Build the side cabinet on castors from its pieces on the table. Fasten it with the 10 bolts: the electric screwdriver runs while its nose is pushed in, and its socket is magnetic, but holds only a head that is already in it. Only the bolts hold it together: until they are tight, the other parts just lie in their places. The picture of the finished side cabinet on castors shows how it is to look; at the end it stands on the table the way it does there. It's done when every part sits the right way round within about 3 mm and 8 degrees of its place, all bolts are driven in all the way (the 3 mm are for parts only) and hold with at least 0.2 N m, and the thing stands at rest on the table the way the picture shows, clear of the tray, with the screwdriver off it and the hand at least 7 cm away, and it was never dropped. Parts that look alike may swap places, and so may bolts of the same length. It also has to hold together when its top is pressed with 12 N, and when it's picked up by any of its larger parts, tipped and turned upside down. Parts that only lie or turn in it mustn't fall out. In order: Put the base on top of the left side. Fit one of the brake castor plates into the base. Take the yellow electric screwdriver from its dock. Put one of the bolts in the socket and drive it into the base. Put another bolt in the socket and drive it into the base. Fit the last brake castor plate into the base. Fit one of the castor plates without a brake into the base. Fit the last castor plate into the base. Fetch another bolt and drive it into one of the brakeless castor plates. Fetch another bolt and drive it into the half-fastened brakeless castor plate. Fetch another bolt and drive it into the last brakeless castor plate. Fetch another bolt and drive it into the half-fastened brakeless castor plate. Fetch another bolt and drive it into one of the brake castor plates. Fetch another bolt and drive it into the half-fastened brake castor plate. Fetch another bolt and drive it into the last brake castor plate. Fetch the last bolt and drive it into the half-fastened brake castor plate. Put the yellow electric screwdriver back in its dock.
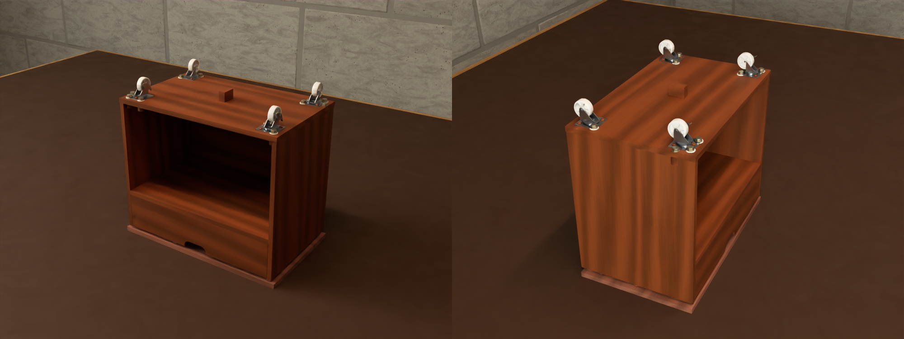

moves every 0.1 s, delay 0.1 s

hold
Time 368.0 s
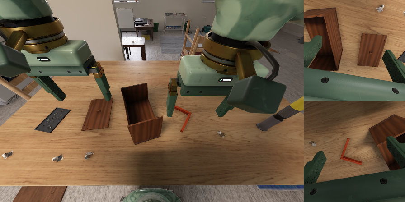C549 R529553287501600499400500499110e599516297 L460551297500600499400500498110e393519284 E500549

R500500499
hold
L500499499
hold
hold
hold
R500499500
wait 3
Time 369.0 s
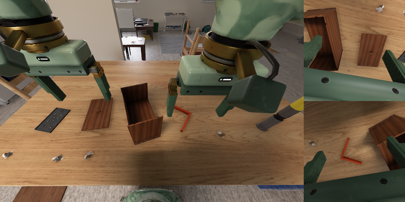C549 R529553287501600499400501499110e599516297 L460551296500600499400500498110e393519284 E500549

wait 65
R500498499 L500498499
R500491498e502485493 L500491498e499484493
R500482498501500500500e504471487 L500482498501500500500e498470487
R500474497e504463483 L500474497e499462484
R500472497e503463484 L500472497e500462485
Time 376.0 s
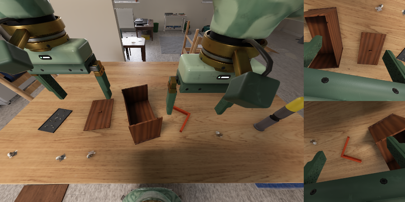C549 R529553289501600500400501499110e600515296 L460551298500600500400500498110e393518284 E500549

R500471500e502463485 L500471501e501462487
R500473502e502465487 L500473502e501465489
R501478500e502472490 L500478500e501471492
R500485500500500500500e501481494 L500485500
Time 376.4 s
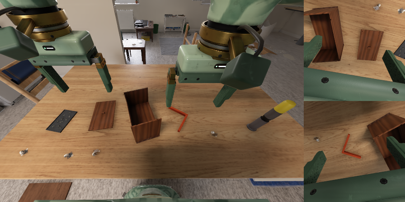C549 R529551294500600499400500499110e601509294 L460549303500600500400500498110e393512282 E500549

R500495501 L500495501499500500500
R500500502
hold
hold
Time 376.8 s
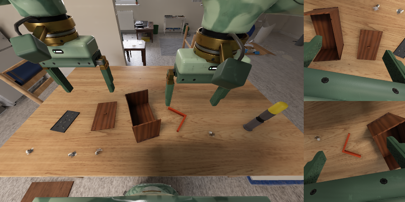C549 R529553296501600499400501499110e601509295 L460551305500600499400500498110e393512282 E500549

R500498498500500500500
hold
B501501502
B505505509
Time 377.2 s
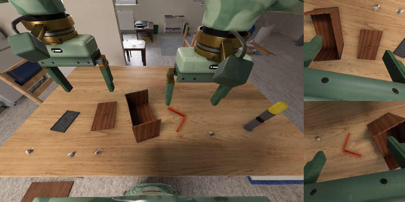C549 R529553296501600499400501499110e601509295 L460551305500600499400500498110e393512283 E500549

B510510520
L498500501 B515516530
B518519535
B518519534
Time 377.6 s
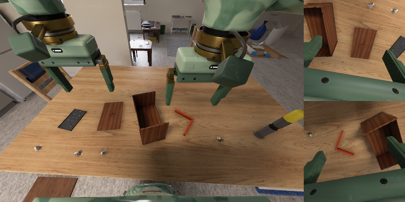C549 R529553296501600499400501499110e601509295 L460551305500600499400500498110e394512283 E500549

B514515528
B508508516
hold
hold
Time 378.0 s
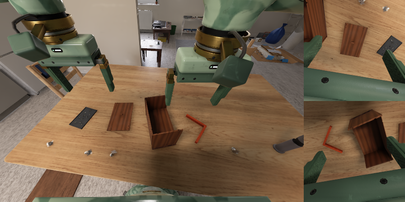C549 R529553296501600499400501499110e601509295 L460551305501600499400501498110e394512282 E500549

hold
hold
hold
hold
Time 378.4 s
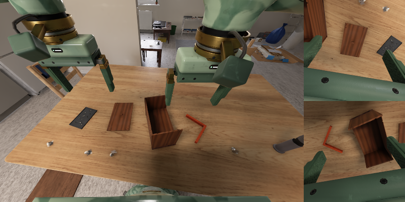C549 R529553296501600499400501499110e601509295 L460551305500600499400500498110e394512282 E500549

hold
hold
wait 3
E500506
E501517
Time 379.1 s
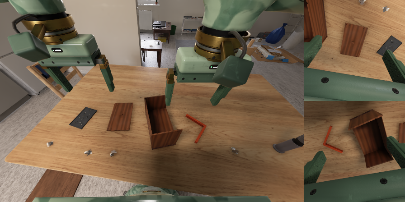C549 R529553296501600499400501499110e601509295 L460551305500600499400500498110e393512283 E500549

E501525
E501521
hold
hold
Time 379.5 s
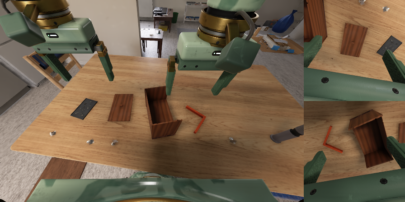C554 R529551297501600499400501499110e601507295 L460550306500600499400500499110e394510284 E500553

hold
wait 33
R501500499
R505499499500502500500
R512499499500504500491
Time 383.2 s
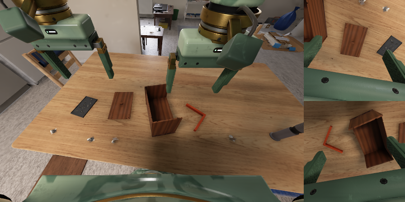C554 R530551297501600499400501500110e602507295 L460549306500600499400500499110e394510284 E500554

R524500499500508500500
R536502498500512500483
R545507497500515500500
R549511497500517500491
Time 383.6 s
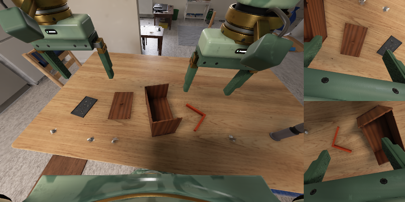C554 R543552296500600499401500516093e615511287 L460549306500600499400500499110e394510284 E500554

R550513497500517499500
R550514497500517499491
R550515498500518499500
R551516498500518499492
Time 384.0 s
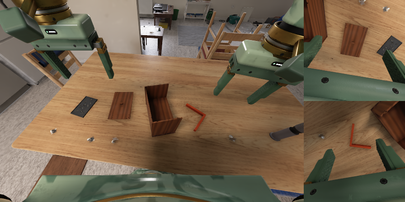C554 R561558296500600499407500537075e627517276 L460549306500600499400500499110e394510284 E500554

R550518498500517499500
R550519498500517499491
R550517498500518499500
R550517499500518499491
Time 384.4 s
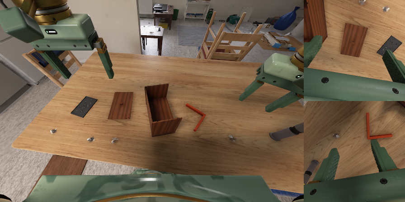C554 R584566296499600499421500561058e640530253 L460549306500600499400500499110e394510284 E500554

R546521500500518499500
R540527500500518499492
R530537500500519499500
R521545500500519499500
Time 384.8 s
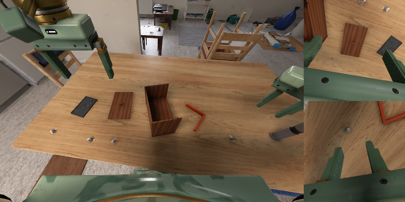C554 R599575296499600499437500578041e643537242 L460549306500600499400500499110e394510284 E500554

R516549500500518499500
R515549501501517499500
R513550499501517499500
R512551498501518500503e500508492
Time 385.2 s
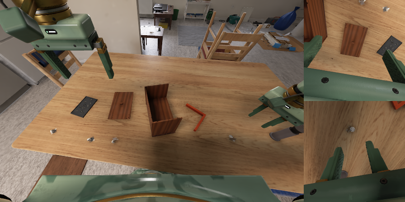C554 R606595296499600499459501591041e643541235 L460549306500600499400500499110e394510284 E500554

R511552498501518500500
R511551498501517500496
R508545498501515500500
R505538497500513500500
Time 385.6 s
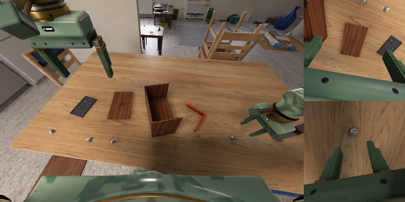C554 R611615295499600499483501599040e643542233 L460548306500600499400500499110e394510284 E500554

R504527498500509500500
R504516499501506500500
R503507499
hold
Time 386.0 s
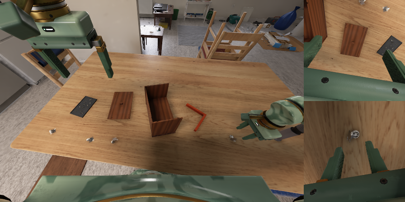C554 R612626295498600499496501600040e643542235 L460548306500600499400500499110e394510284 E500554

hold
hold
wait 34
L500500500500500500496
L500503502500498500500
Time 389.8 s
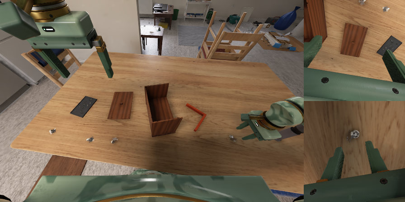C554 R612626295498600500495500600040e643542235 L460548306500600499400500499107e394510284 E500554

L500508504500495500488
L499517509500488500500
L498526514500482500485
L497534520500477500500
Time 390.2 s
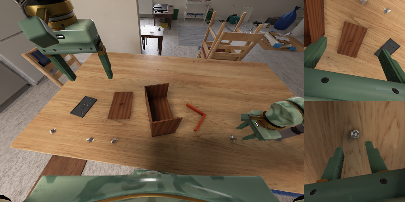C554 R612626295498600500495500600040e643542235 L460553309500600499401500487081e394512285 E500554

L496540523500474500484
L496543523501473500500
L496544523501472500484
L496546523501472500500
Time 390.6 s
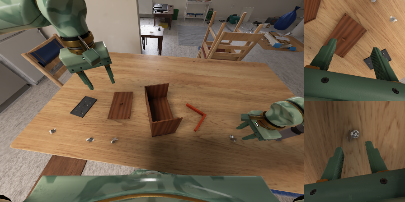C554 R612626295498600500495500600040e643542235 L459570318500600499412500452049e393521289 E500554

L496548524501472500489
L496548525501472500500
L496547525501471500494
L497545524501471500500
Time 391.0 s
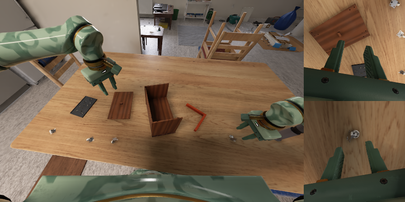C554 R612626295498600500495500600040e643542235 L457590328500600499439499421030e394533292 E500554

L498544524501471500500
L498545526501472500500
L497546526501472500500
L496543523501475500500
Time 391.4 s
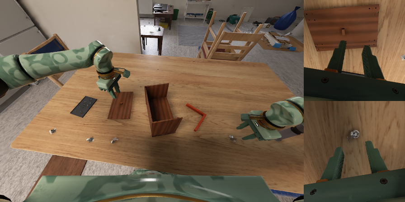C554 R612626295498600500495500600040e643542235 L456612340500600499481499402030e400548296 E500554

L496537518501479500500
L498527511501487500500
L499518505
L500508501
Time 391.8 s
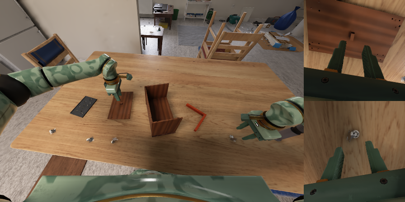C554 R612626295498600500495500600040e643542235 L455623346500600499501499400030e403554297 E500554

L500503500501500500500
hold
hold
hold
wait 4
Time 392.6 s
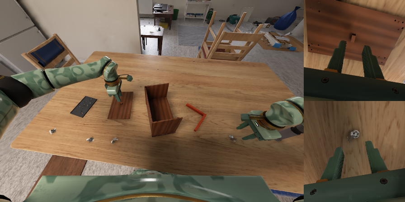C554 R612626295498600500495500600040e643542235 L455625346500600500501500400030e404555297 E500554

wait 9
L500502499
L500506499
L498513500
L497519501
L498523502
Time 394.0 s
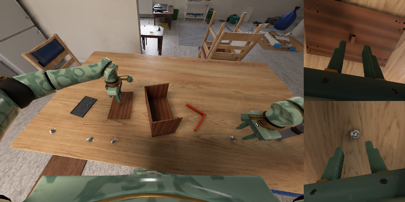C554 R612626295498600500495500600040e643542235 L455628346500600500501500400030e404557296 E500554

L499523501
L499518500
L499512499e500510496
L499507499
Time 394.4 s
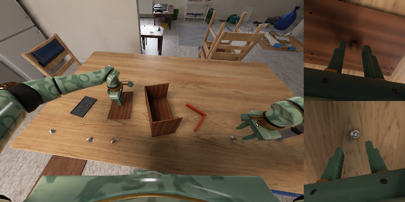C554 R612626295498600499495500600040e643542235 L454637346500600500501500400030e406561296 E500554

L499504499
L500503500
L500503499
L500502499
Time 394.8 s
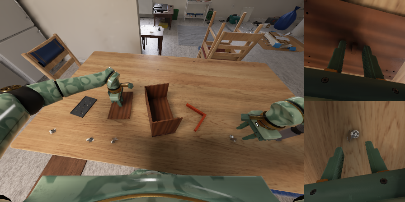C554 R612626295498600500495500600040e643542235 L454639346500600500501500400030e406564295 E500554

hold
L499500500500500499470
hold
hold
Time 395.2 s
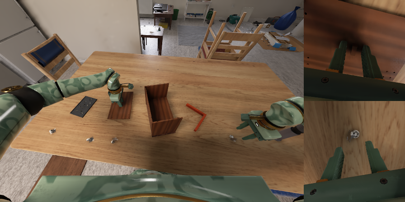C554 R612626295498600500495500600040e643542235 L454640346501600500501500400007e406564295 E500554

hold
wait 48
L500498499
L499493500
L499485500
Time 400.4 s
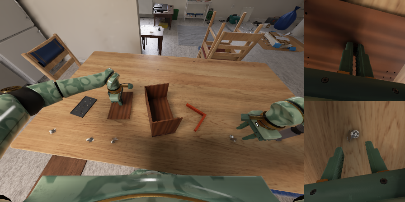C554 R612626295498600499495500600040e643542235 L454639346501600500501500400007e406564295 E500554

L500474500
L502465500
L504457499500499500500
L507454497500498500500
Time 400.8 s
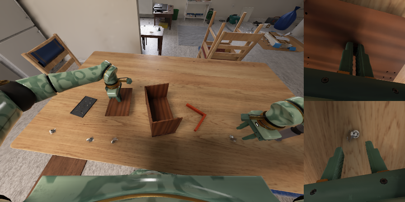C554 R612626295498600500495500600040e643542235 L454628346501600500501500400007e404559296 E500554

L508454496500498500500
L508456496499498501500
L508456497499498500500
L509456497500498500500
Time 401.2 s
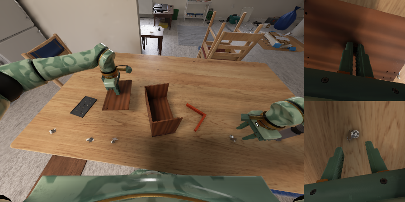C554 R612626295498600499495500600040e643542235 L458607345501600500505500400007e402547297 E500554

L507456497500498500500
L508456496500498500500
L514457494499498500500
L521460492499497500500
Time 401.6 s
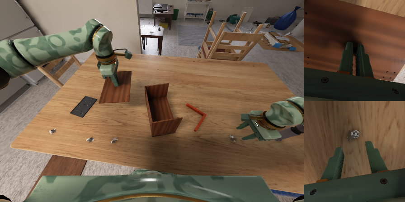C554 R612626295498600499495500600040e643542235 L461591344501600501508501400007e403539298 E500554

L528466490500497500500
L534472487500497500500e521489510
L538479485500498500500
L541486484500498500500
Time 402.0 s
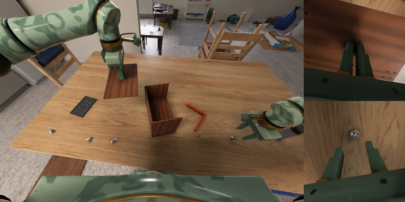C554 R612625295498600499495500600040e643542235 L473578339501600500512500401007e409532301 E500554

R500499500 L543493484500498500500
L544498483500498500500
L543499485500498500500
L542500486500498499500
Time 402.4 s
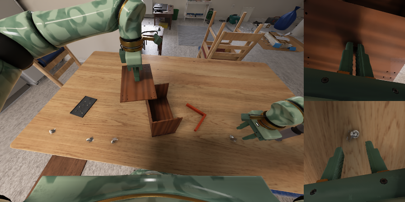C554 R612625295498600500495500600040e643542235 L491575333500600500515500401007e422530306 E500554

L541503486500498499500
L540509485500498499500e534511505
L536518487500498500500
L530526490500498500500
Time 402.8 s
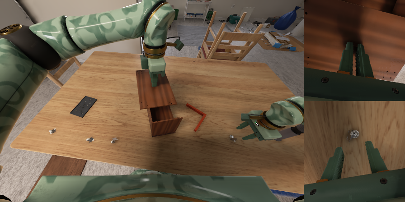C554 R612626295498600499495500600040e643542235 L508578328500600500518500402007e436532309 E500554

L521531493
L513528496500499499500
L505521498
L501513498
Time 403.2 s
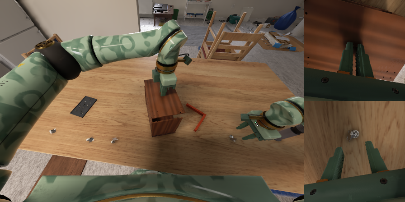C554 R612626295498600499495500600040e643542235 L516591325500600499520499402007e445541310 E500554

L500506499
hold
hold
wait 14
L500501497
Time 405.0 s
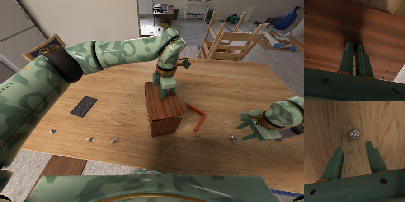C554 R612626295498600500495500600040e643542235 L516593325501600500520500402007e445542310 E500554

L500503495499501500500
L500503495498501499500
L500503498497501499500
L500502500497500499500
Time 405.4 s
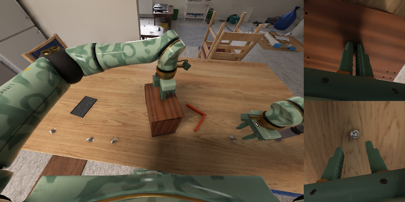C554 R612626295498600500495500600040e643542235 L517594324501600498519498402007e445543310 E500554

L500502500498500500500
L500501500499500500500
hold
L499500501
